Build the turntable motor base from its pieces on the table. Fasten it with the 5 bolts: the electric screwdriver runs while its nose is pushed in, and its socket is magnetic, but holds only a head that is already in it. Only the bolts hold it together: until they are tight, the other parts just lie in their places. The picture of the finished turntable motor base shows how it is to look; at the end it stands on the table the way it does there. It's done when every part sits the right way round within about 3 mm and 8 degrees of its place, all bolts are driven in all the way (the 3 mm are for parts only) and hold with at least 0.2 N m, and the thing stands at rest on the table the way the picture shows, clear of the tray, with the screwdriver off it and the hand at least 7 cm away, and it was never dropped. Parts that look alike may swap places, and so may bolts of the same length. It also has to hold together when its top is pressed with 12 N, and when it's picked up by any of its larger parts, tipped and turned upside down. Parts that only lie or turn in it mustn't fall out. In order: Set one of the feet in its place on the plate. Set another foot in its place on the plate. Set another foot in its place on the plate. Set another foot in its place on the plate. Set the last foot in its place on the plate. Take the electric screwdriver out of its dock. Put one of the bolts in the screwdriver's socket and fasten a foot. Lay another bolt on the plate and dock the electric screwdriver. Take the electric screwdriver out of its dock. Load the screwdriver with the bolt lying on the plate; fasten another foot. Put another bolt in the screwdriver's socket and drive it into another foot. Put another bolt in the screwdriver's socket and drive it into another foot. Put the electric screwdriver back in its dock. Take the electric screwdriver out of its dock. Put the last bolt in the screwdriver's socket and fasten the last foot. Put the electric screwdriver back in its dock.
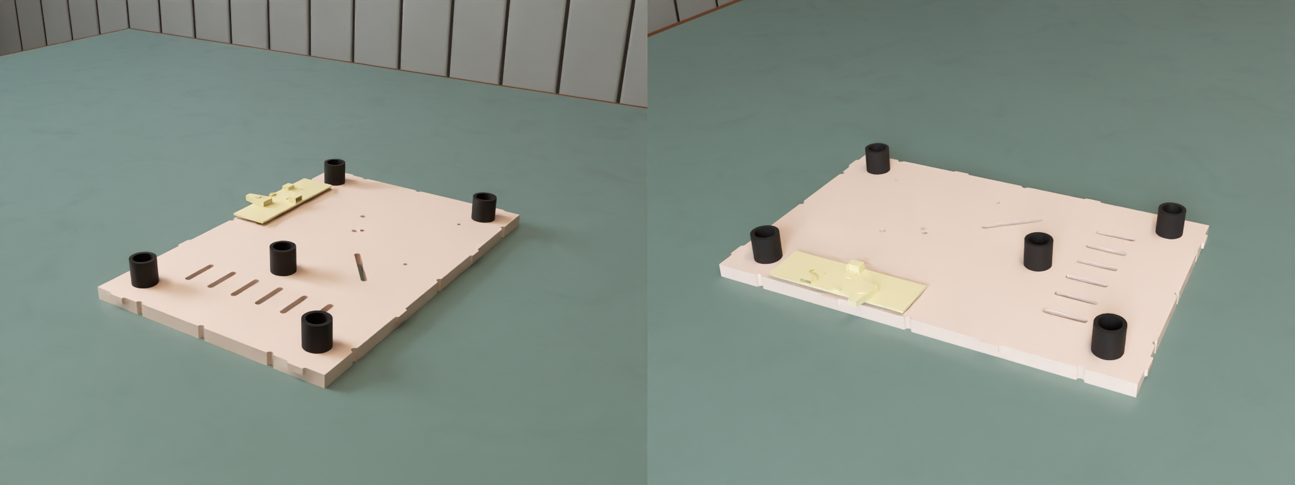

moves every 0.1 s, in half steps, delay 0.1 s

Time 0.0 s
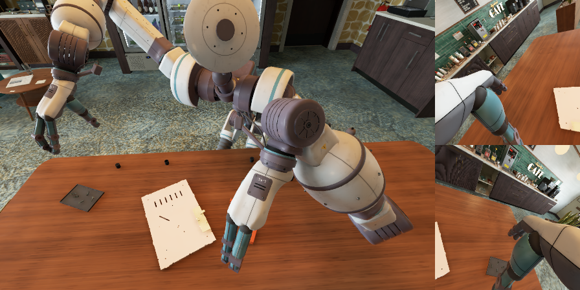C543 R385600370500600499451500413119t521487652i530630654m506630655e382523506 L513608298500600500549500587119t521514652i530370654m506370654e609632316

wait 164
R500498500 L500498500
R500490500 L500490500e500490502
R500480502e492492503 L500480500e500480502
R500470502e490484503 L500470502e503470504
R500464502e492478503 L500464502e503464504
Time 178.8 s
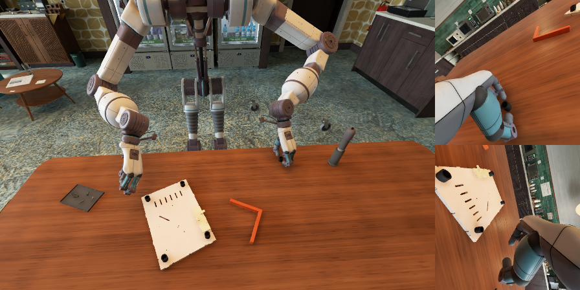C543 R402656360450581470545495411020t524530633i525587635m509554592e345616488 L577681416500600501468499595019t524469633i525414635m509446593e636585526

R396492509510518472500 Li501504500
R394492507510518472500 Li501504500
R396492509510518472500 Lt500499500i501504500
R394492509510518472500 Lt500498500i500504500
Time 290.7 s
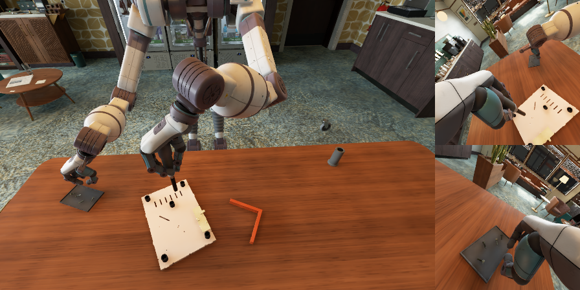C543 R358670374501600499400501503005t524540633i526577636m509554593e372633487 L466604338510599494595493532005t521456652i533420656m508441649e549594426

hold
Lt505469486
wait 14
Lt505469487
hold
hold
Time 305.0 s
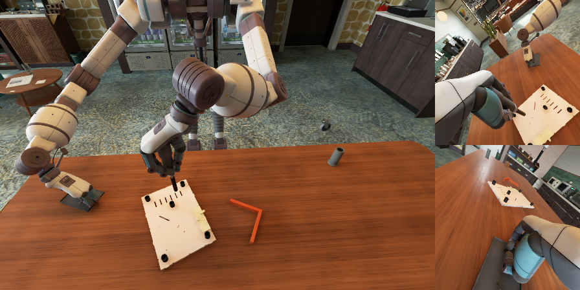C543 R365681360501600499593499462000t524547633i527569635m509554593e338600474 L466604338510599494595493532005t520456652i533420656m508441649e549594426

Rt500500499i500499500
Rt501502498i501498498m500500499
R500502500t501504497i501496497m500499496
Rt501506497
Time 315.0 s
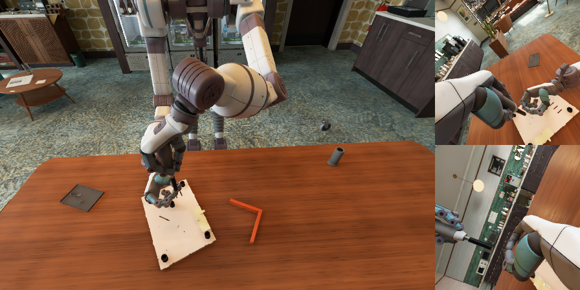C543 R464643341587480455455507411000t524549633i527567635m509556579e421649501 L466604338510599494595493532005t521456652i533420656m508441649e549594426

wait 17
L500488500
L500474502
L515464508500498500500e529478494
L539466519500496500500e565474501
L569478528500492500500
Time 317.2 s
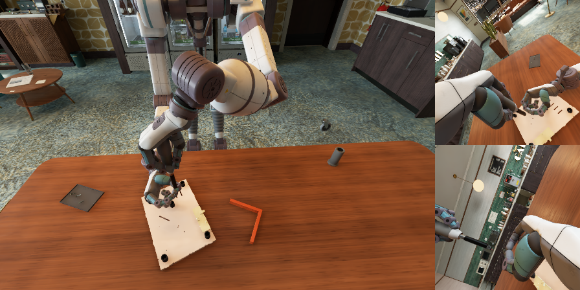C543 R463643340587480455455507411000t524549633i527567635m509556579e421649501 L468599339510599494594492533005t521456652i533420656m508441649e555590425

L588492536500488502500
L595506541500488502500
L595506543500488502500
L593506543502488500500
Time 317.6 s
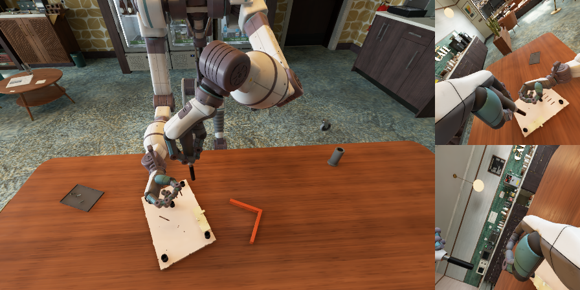C543 R464643341587480455455507411000t524549633i527567635m509556579e421649501 L485598346510599493592494539005t521456652i533420656m508441649e571595433

L595508543502488500500
L595510541502488500500
L597510540502488500500
L595510541502488500500
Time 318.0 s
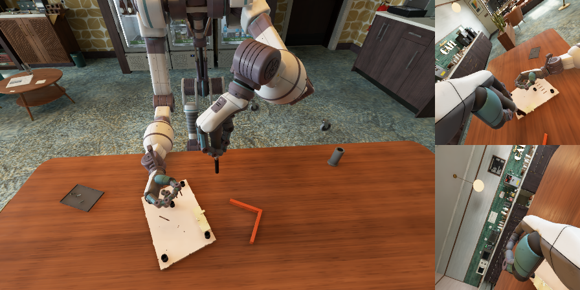C543 R463643341587480455455507411000t524549633i527567635m509556579e420649501 L502600353510599494588494546005t521456652i533420656m508441649e583597442

L595508541502488500500
L593506543502486500500
L595506543502486500500
L595506543502488500500
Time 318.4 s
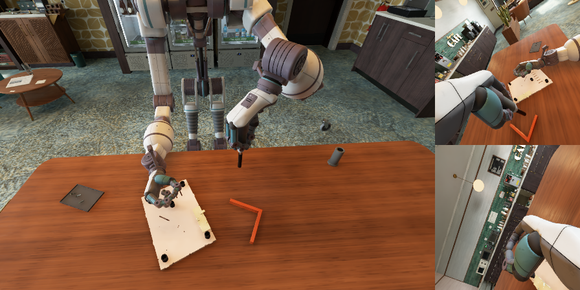C543 R464643341587480455455507411000t524549633i527567635m509556579e421649501 L523602362510599496583494555005t521456652i533420656m508441649e601599458

L595506541502488500500
L593506541500488500500
L595508541500488500500
L595508541502488500500
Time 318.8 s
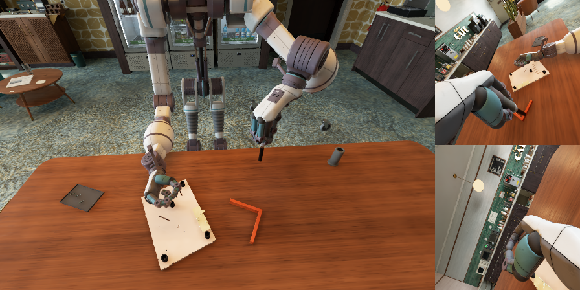C543 R464643341587480455455507411000t524549633i527567635m509556579e420649501 L543604370510599497578494562005t521456652i533420656m508441649e614598473

L595508539502488498500
L595508539502488498500
L595508541500488500500
L595506541500488500500
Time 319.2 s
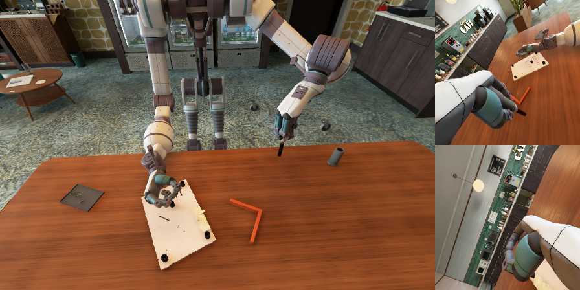C543 R464643341587480455455507411000t524549633i527567635m509556579e420649501 L562606378511599498573493568005t520456652i533420656m508441649e625593489

L593506541500488500500e538476579
Re494498501 L595506541502486500500e527488575
L595508541502486500500
L595510541502488500500
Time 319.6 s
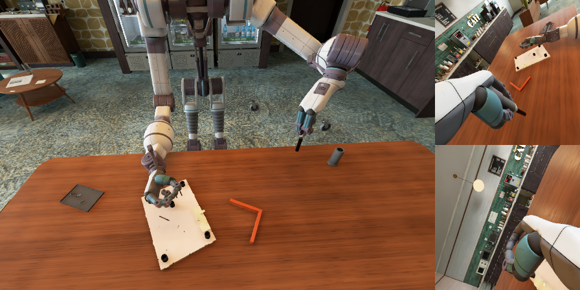C543 R464643341587480455455507411000t524549633i527567635m509556579e420649501 L579607385511599498567494574005t520455652i533420656m508441649e630590501

L593508541500488500500e525472575
L593508541500488498500
L595508543502488498500
L595506543502488498500
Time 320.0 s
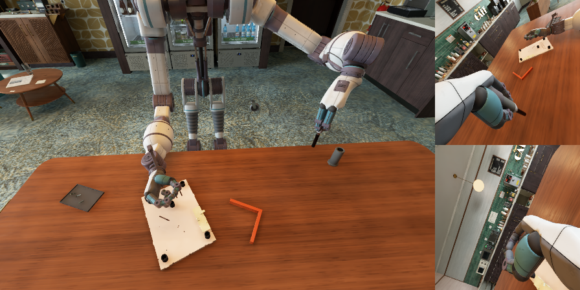C543 R464643341587480455455507411000t524549633i527567635m509556579e420649501 L598609393511599499561494579005t520455652i533420656m508440649e635585517

L595506541502488500500e502498558
L593508541500488500500
L595508541500486500500
L595506539502486498500
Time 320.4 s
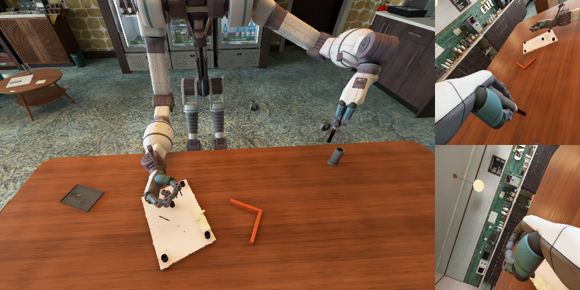C543 R464643341587480455455507411000t524549633i527567635m509556579e420649501 L618611401510599501554494584005t520455652i533420656m508440649e636584529

L590508537502488498500
L576514533502490498500
L554524524502492500500
L533528515
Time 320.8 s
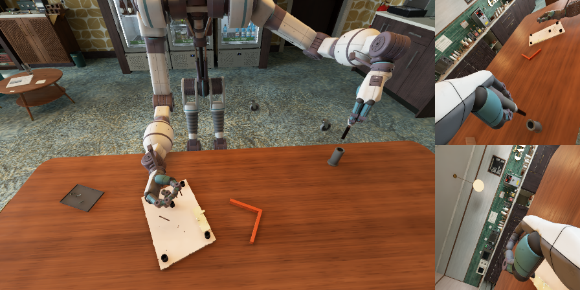C543 R464643341587480455455507411000t524549633i527567635m509556579e420649501 L636613409511599501547494588005t520455652i533420656m508440649e635586537

L513526506
L502518502t504471488
hold
hold
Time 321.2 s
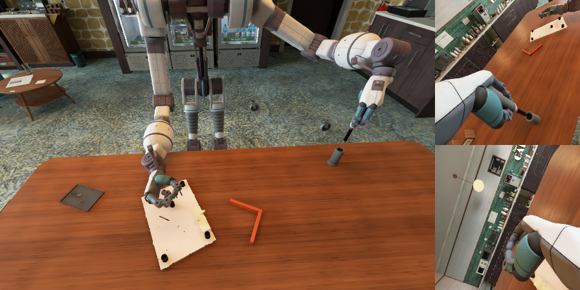C543 R464643341587480455455507411000t524549633i527567635m509556579e420649501 L640619411510599502545493589005t520455652i533420656m508440649e634588539

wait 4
Lt505470488
hold
Lm500501500
Lt505471487
hold
hold
hold
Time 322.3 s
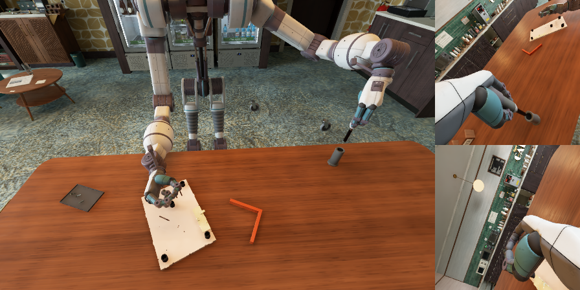C543 R464643341587480455455507411000t524549633i527567635m509556579e420649501 L640619411511599502545493589005t520455652i533420656m508441650e633588539

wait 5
Ri501493496
L500502500m500501499
L500516500498500500500
Rt502510494 L500532500
L498548500
L498556500
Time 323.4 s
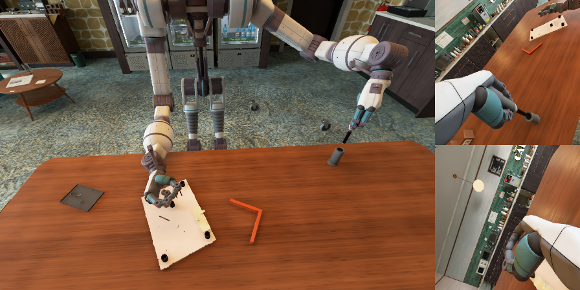C543 R464643341587480455455507411000t524549633i527568635m509556579e420649501 L640623410511599502545494589005t520455652i533420656m508441649e632591539

L498560500
L500558500
L500554498
L500554500
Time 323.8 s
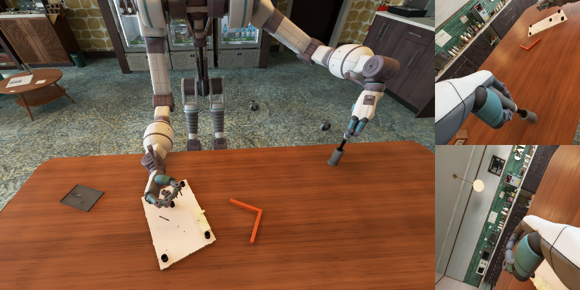C543 R464643341587480455455507411000t524549633i527568635m509556579e420649501 L640634410511599502545494589005t520455652i533420656m508441649e630594540

L500552500
L500546500t506471487
L498536502
L500520500
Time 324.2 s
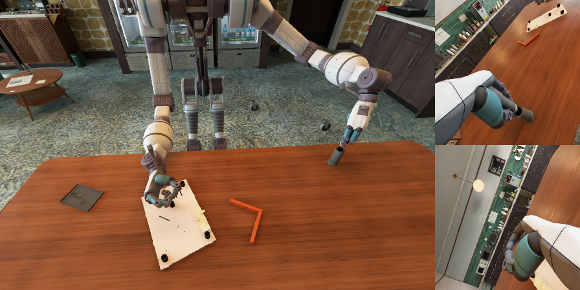C543 R464643341587480455455507411000t524549633i527568635m509556579e420649501 L640645410511599502545493589005t520455652i533420656m508441649e627598540

hold
L500500500
hold
hold
hold
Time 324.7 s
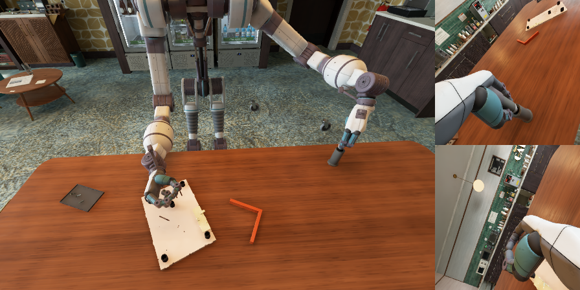C543 R464643341587480455455507411000t524549633i527568635m509556579e420649501 L640648410511599502545494589005t520455652i533420656m508441649e626599540

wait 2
L500502502
L500506502
L500508502
L500508502
L498506500
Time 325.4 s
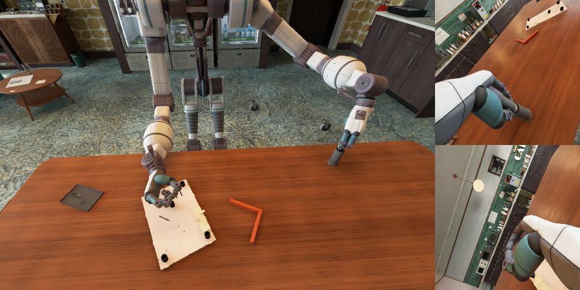C543 R464643341587480455455507411000t524549633i527568635m509556579e420649501 L640650411511599502545494589005t520455652i533420656m508441649e626600541

L498506500
L500504500
hold
L500506500
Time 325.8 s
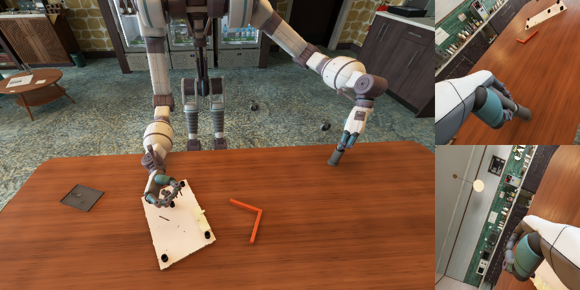C543 R464643341587480455455507411000t524549633i527568635m509556579e420649501 L640650411511599502545494589005t520455652i533420656m508441649e626600541

hold
L500498500
hold
hold
hold
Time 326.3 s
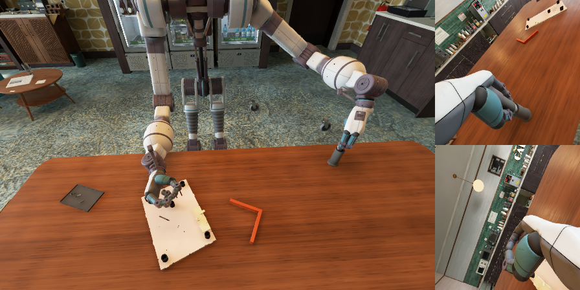C543 R464644341587480455455507411000t524549633i527568635m509556579e420649501 L640650411511599502545494589005t520456652i533420656m508441649e626600541

hold
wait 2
L500502500t505475490i497523492
Lt502489497i499510497
Lt500501500i499500500m500499500
